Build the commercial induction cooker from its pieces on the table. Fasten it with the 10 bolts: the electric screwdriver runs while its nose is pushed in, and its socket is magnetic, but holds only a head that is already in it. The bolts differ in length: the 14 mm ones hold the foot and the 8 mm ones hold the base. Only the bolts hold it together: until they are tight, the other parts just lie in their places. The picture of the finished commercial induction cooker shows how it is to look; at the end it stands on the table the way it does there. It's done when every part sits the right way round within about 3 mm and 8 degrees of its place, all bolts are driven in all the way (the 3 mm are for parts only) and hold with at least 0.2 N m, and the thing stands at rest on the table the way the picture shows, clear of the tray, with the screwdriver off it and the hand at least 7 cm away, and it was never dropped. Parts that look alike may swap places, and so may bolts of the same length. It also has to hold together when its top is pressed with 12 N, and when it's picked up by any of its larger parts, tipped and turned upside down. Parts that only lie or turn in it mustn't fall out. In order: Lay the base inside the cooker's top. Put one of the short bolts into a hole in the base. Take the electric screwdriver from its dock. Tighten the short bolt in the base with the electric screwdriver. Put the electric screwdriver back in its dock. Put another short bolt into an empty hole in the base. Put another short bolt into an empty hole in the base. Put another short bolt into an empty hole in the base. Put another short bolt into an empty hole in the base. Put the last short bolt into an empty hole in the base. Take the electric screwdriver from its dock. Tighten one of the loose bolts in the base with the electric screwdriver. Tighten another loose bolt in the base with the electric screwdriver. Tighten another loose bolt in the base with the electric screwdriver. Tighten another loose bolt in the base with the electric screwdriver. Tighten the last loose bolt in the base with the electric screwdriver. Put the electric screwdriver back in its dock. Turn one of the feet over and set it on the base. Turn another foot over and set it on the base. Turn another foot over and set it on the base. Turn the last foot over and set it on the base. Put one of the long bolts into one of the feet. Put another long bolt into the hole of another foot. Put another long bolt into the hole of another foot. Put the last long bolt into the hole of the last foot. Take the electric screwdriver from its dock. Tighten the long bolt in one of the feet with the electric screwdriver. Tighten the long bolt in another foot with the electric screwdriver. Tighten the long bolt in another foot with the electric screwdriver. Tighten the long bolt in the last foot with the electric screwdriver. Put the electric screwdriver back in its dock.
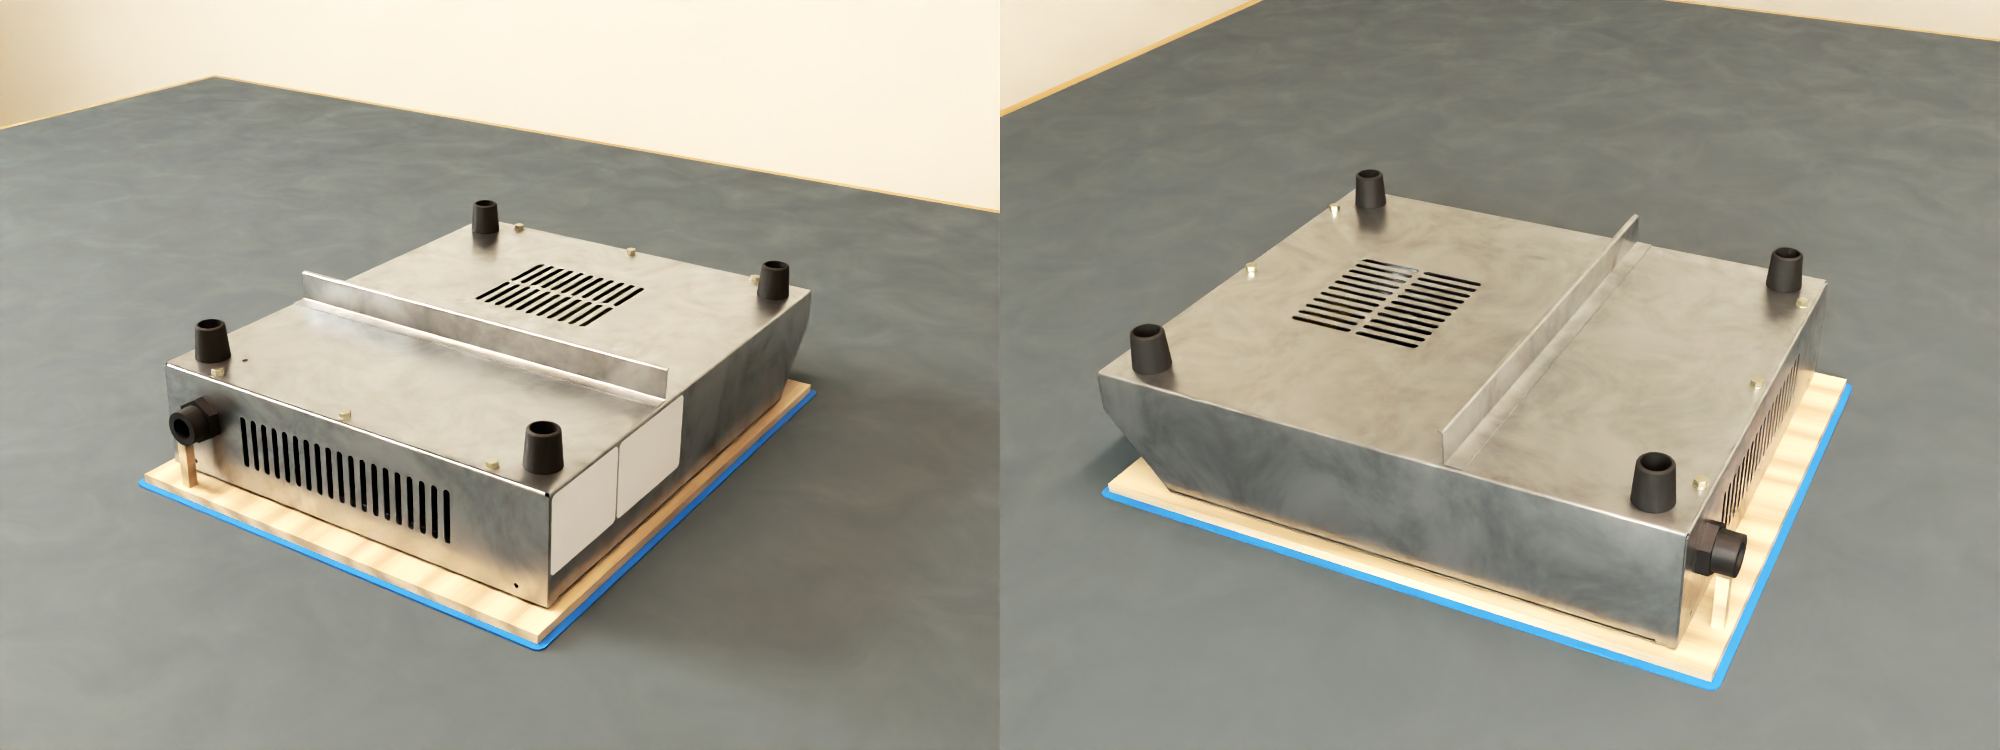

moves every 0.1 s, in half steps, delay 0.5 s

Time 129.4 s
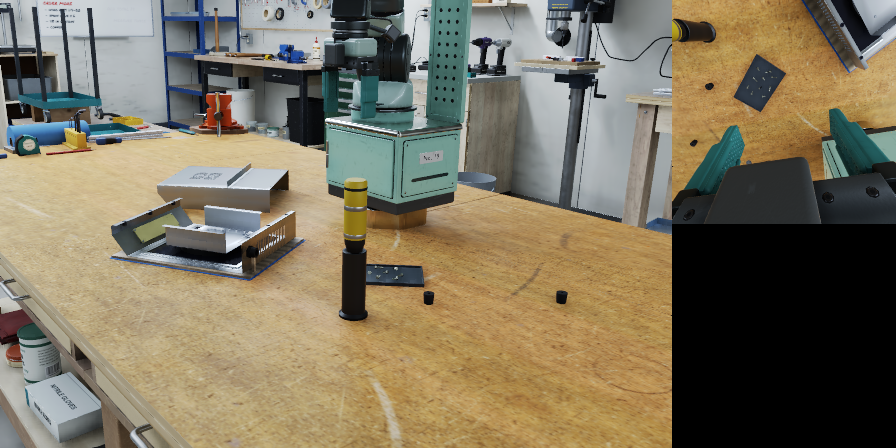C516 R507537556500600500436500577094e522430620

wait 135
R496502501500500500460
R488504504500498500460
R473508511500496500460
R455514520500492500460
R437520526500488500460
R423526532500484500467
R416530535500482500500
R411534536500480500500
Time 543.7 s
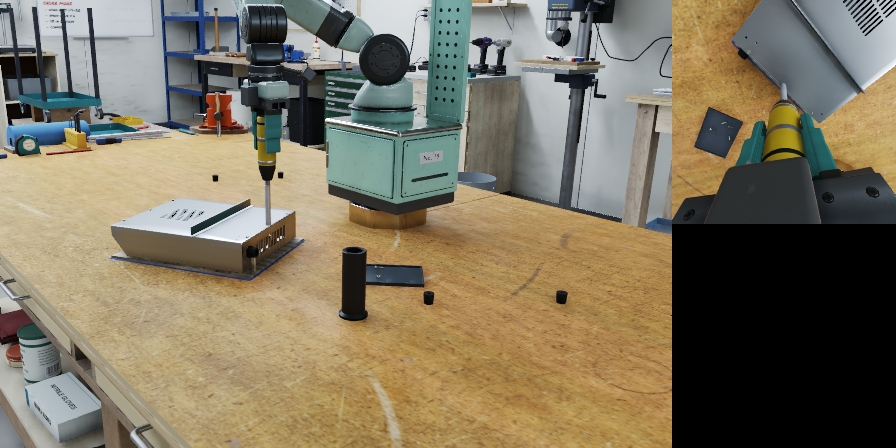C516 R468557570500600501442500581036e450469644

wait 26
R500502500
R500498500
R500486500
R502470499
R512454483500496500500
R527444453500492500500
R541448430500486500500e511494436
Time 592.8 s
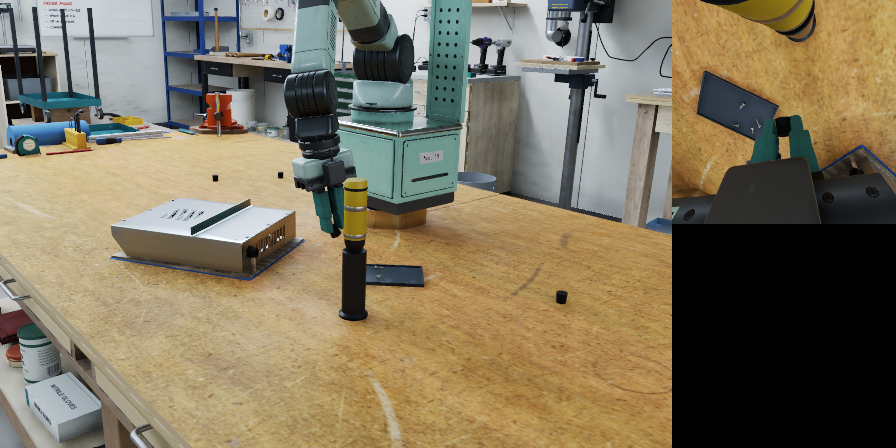C516 R500582527515599506414516451016e497465580

R415508528541514524500
R420510524538514523500
R423514522536512520500
R435518518531510517500
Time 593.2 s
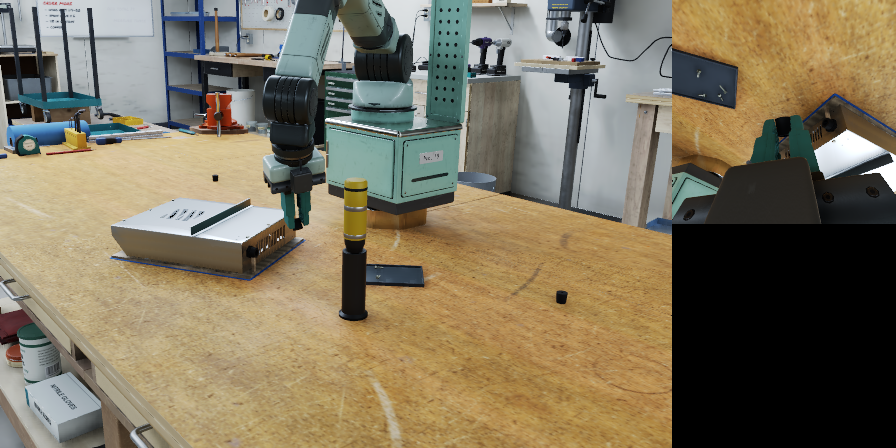C516 R483582532500594535407513465016e501473573

R450520514523508513500
R467520510513504507500
R481518508506502505500
hold
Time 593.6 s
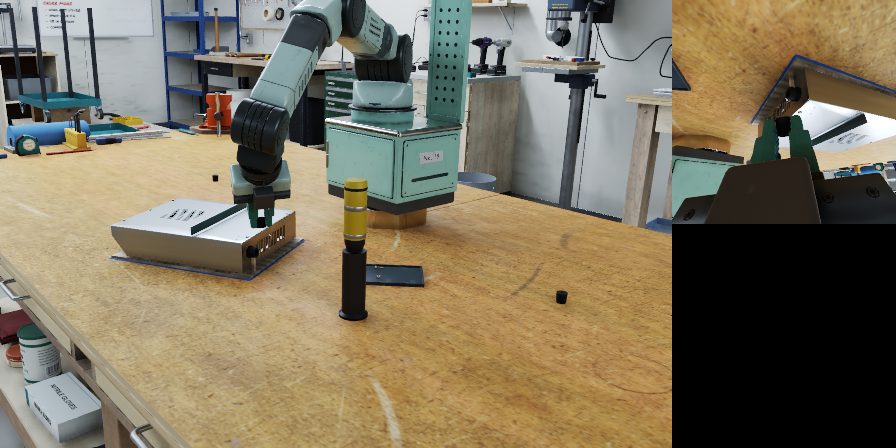C516 R466583537491579560403505478016e500490566

R497506500
hold
R500500500
hold
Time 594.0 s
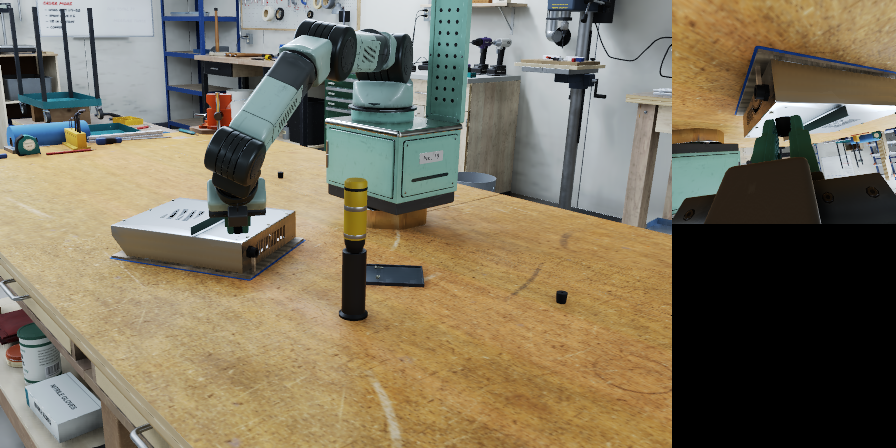C516 R457587540489569571401501483016e496509564

hold
hold
hold
hold
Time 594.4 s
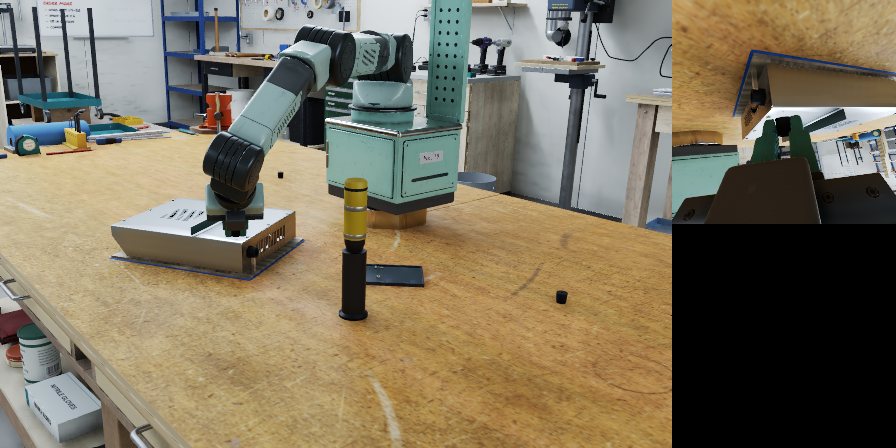C516 R456588540488569572401500484016e495511564

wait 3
R499502506
R498506514
R498508520
R499510521
R496510518
R497508515
R499506511
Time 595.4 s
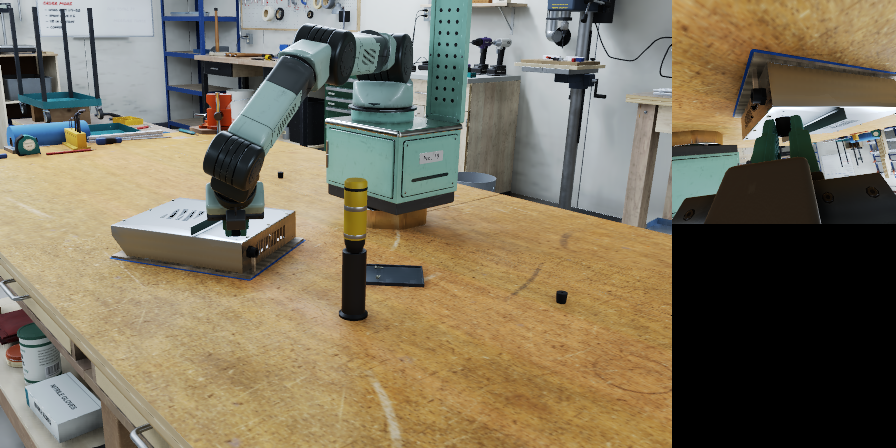C516 R456588541488569572401500483016e496510564

hold
hold
hold
hold
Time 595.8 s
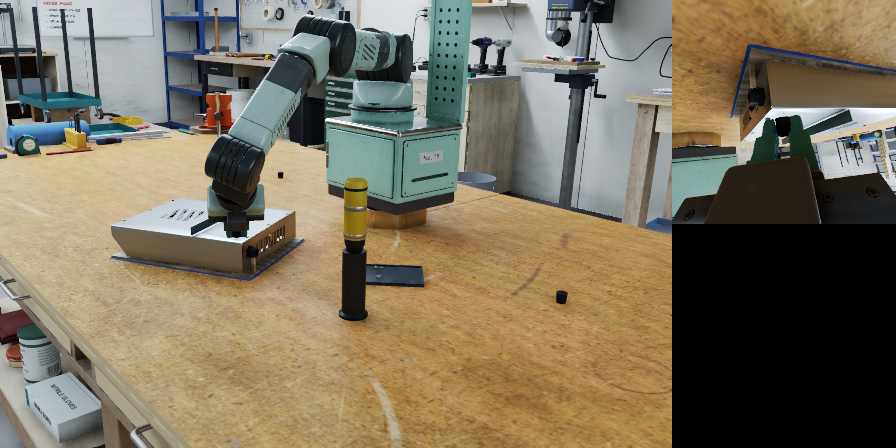C516 R456590545488569571401500483016e495507564

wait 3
R497502500
R497504500
hold
R500502500
R500504500
hold
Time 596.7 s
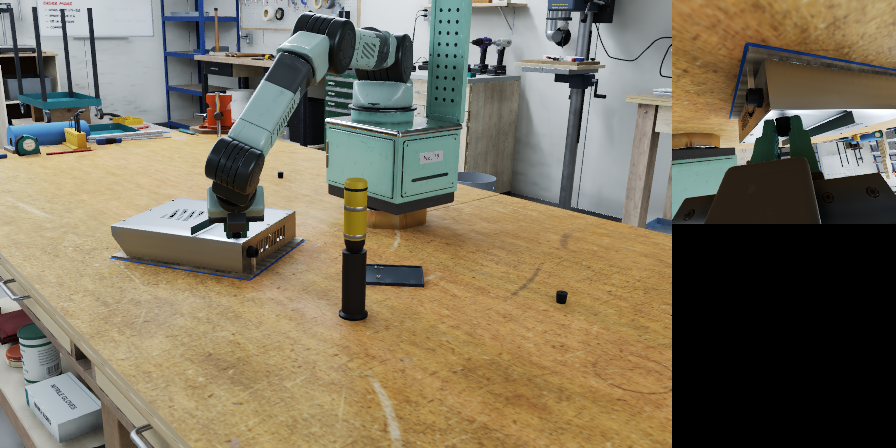C516 R456591546488569572401500483016e495506564

hold
R500502500
hold
hold
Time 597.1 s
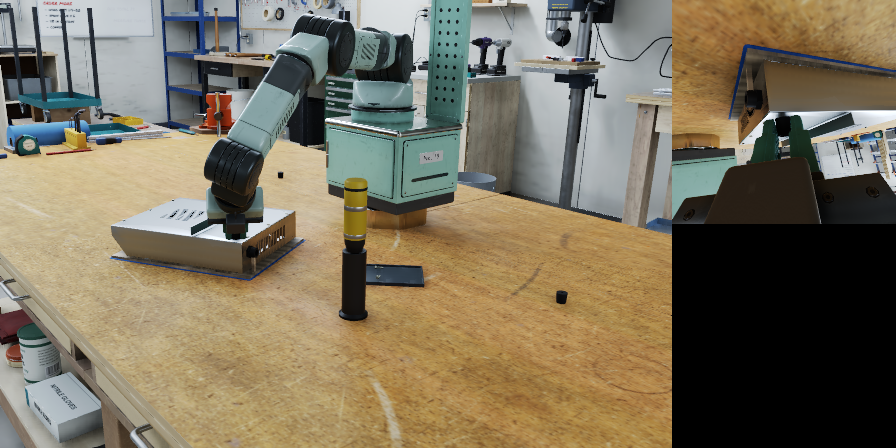C516 R455591546488569572401500483016e495507564

R500500500
hold
hold
hold
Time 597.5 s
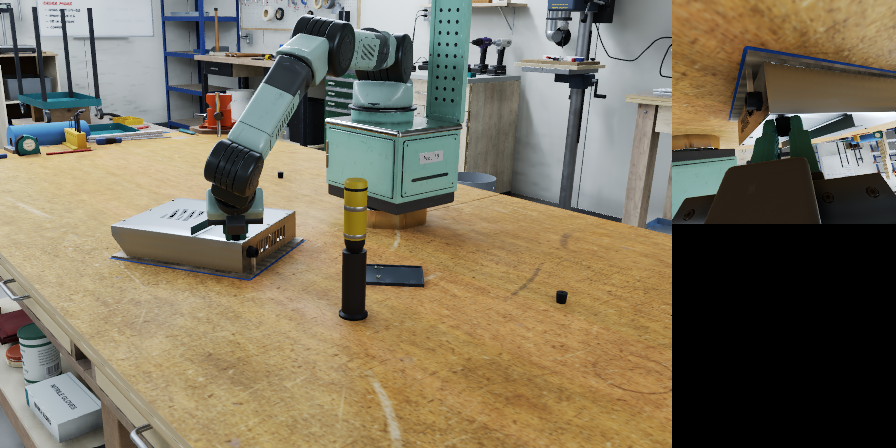C516 R455592546488569572401500483016e495507564

hold
hold
hold
R500500500500500500515
R500500500500500500509
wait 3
R500496500
R500488500
R500478500
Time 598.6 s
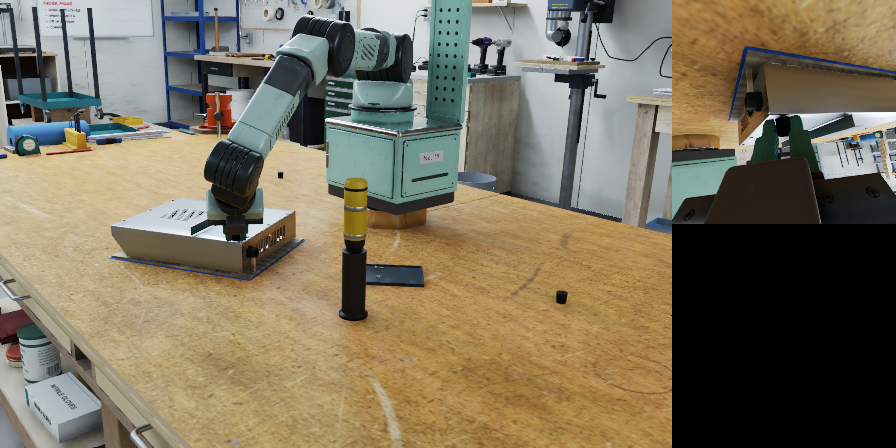C516 R455592546488569572401500483019e495507564

R500470500
R500474500
hold
hold
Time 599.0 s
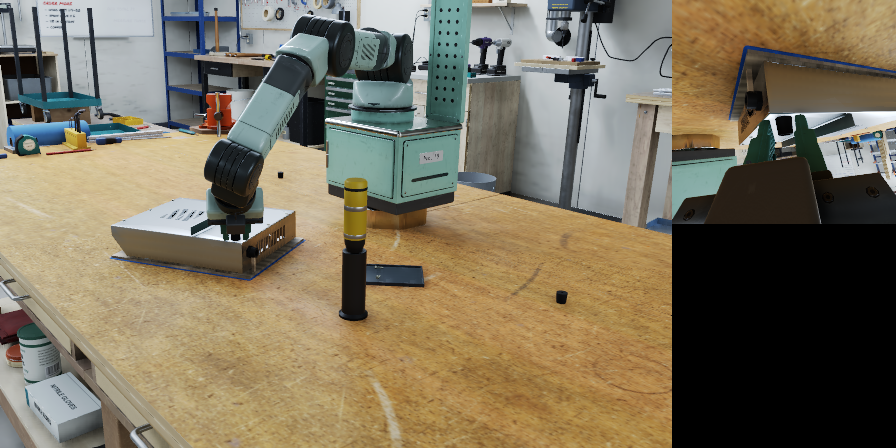C516 R455591546488569572401500483025e495507564

hold
hold
hold
hold
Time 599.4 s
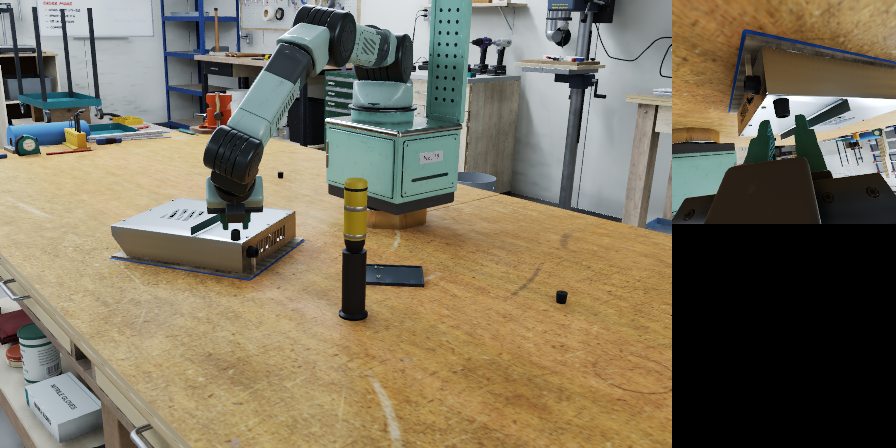C516 R455586546488569572401500483025e495503565

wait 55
R504496499499500498523
R512490499
R527484492494500499500
R547482486486500498500
R570480479480498498500
R590482475475498494500
R600488475472498494500
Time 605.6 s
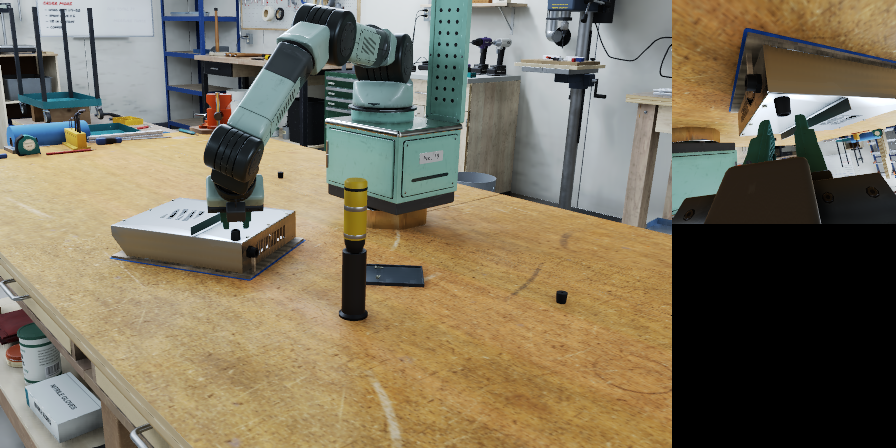C516 R456585546488569571401500483025e496501565

R604490474471498495500
R607492475471496495500
R606494473472496494500
R606498473472496494500
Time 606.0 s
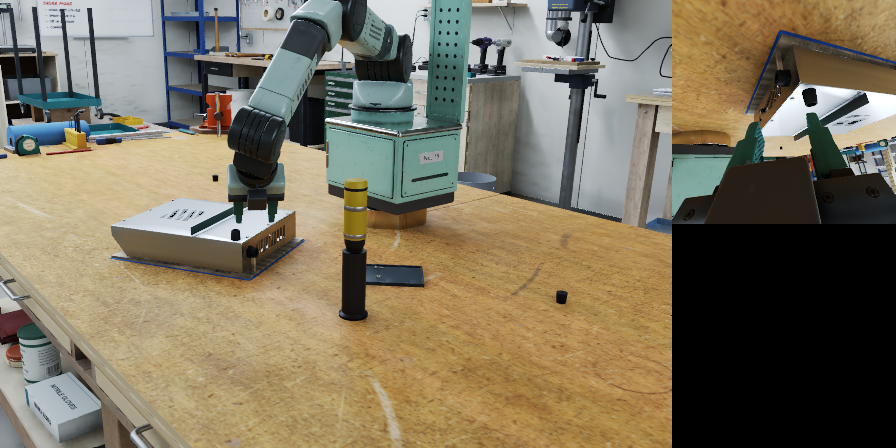C516 R470582542489578562402500482048e503488566

R607502475474494493500
R606502476475494494500
R607502475477494493500
R604502474478492494500
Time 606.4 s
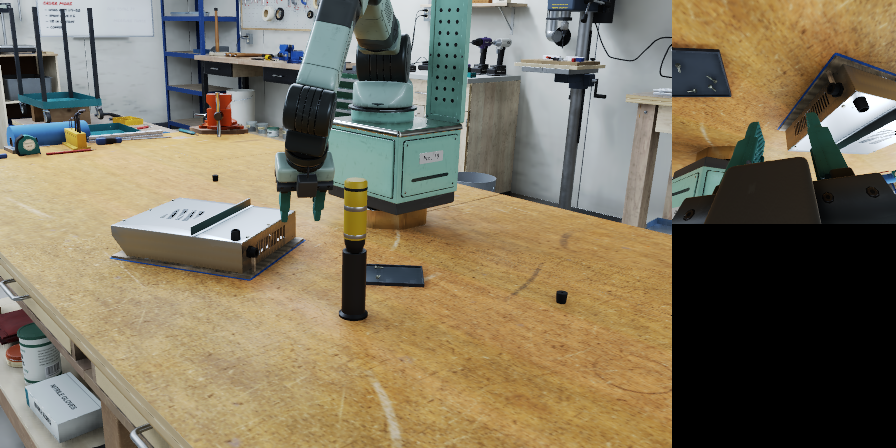C516 R488580538490588546402500480048e510476569

R600504475481492495500
R602504474484492495500
R602508474485492494500
R608510476485490494500
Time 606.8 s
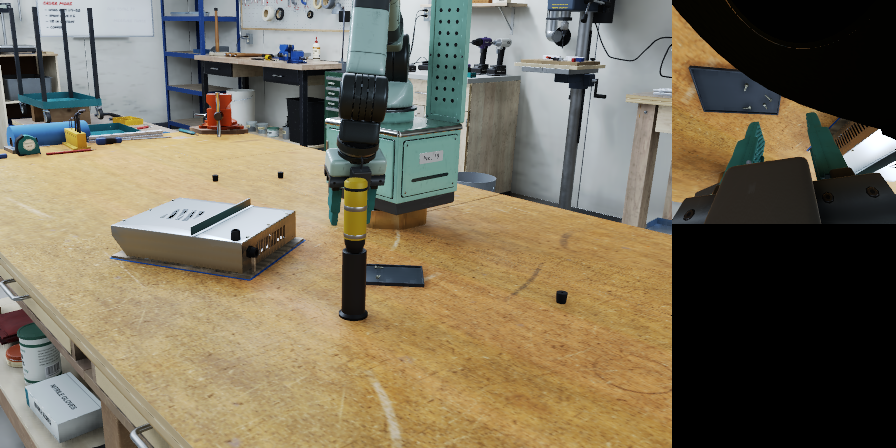C516 R511580532493595529403500476048e519467572

R605514482486490495500
R606514483489490496500
R603514483492490496500
R608514482492488496500
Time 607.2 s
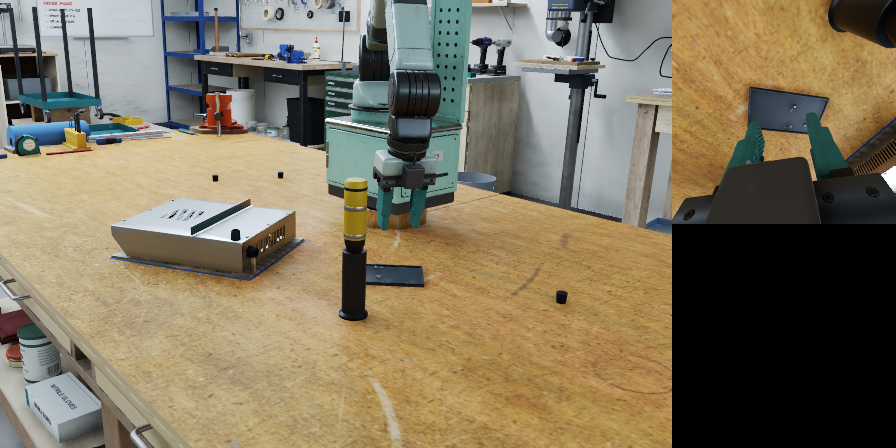C516 R532581527495599515404500471048e528464574

R605516484493490498500
R606520486493490498500
R605526489496490498500
R604532490496490498500
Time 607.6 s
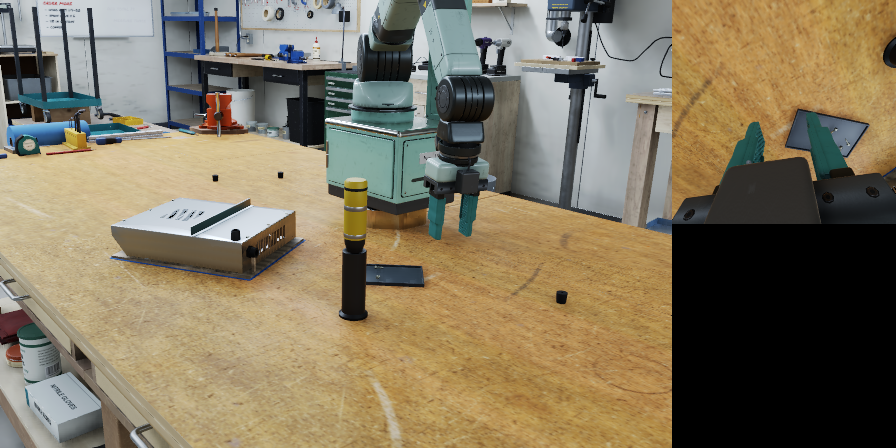C516 R557584522498600506407500463048e542467573

R595534492496490498500
R585536495498492497500
R565538495499494498500
R543536497
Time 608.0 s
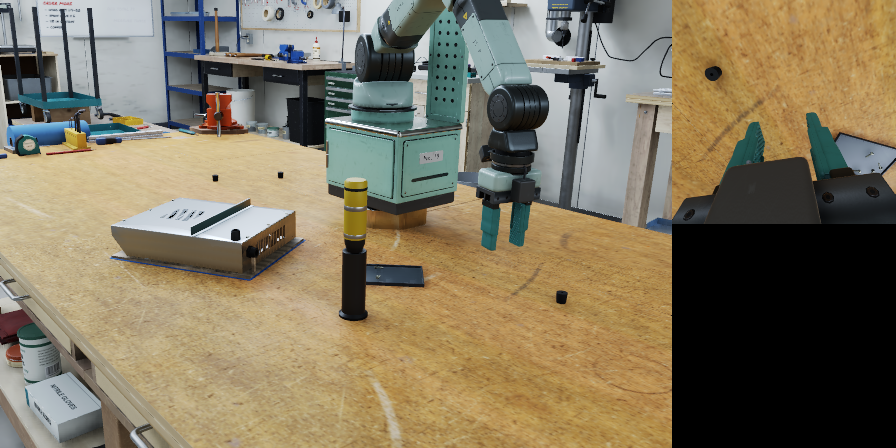C516 R576588519499600502410500457048e551472572

R524532499
R509522498
hold
hold
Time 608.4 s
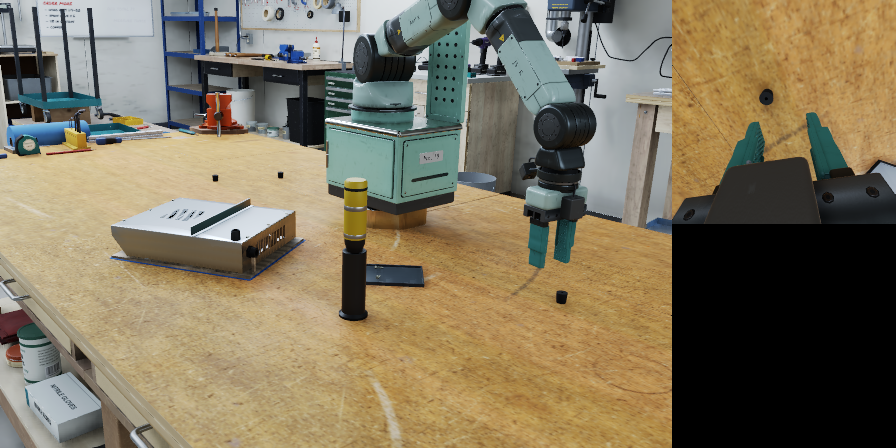C516 R595595518500600501413500451048e562482571

hold
hold
hold
hold
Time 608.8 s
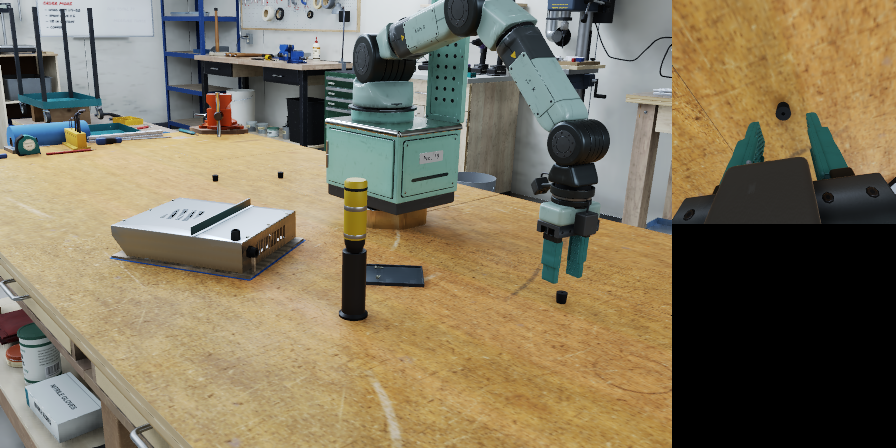C516 R599601518500600500413500451048e566489570

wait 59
R499496498500498500480
R499486498499496498500
R499478498498490494500
R499476498496480488500
R499478498492470481500
R500480497492460476500
R502486499492456473500
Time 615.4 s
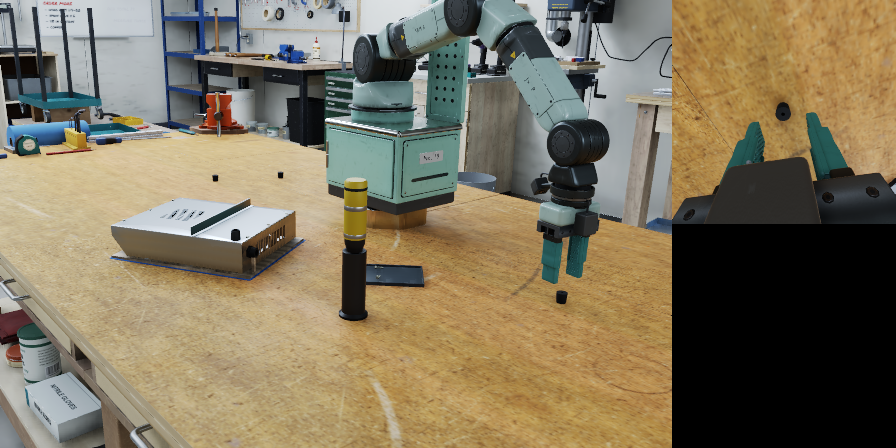C516 R599600518500600500413500450047e566489570

R502490499491456472500
R500494500491456472500
R500496500489456473500
R499498498491454472500
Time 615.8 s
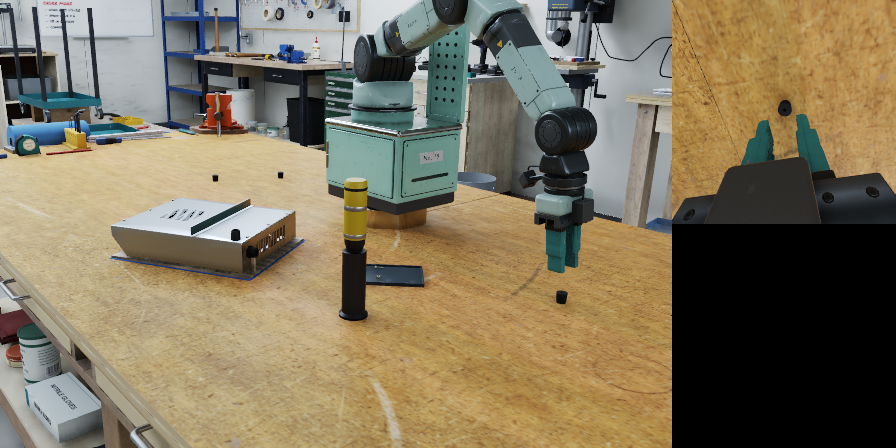C516 R599595517511599497423506436028e560483570

R502500499491456472500
R502502499492456473500
R502504499489456473500
R500506497489458473500
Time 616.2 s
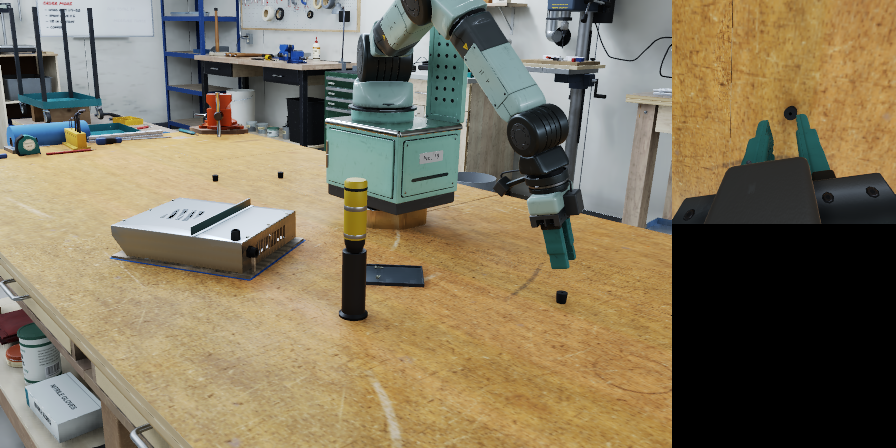C516 R599594517531595497449514415028e544482565

R499510498489458473500
R500514500492456473500
R500518500492458473500
R500522500493464478500
